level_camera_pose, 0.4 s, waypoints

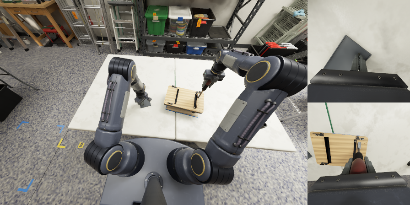R 372 550 480, -1 100 1, 99 1 -10, 35. L -100 785 470, 0 100 0, -65 0 -76, 2. Base. Camera 800, 0 85 52, 100 0 0
R593638370499600501599501490035 L475696367500600500435500424002 B500500500

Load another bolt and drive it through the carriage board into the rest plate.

R592638370503600501599497490000 L476692367505600498437501423000
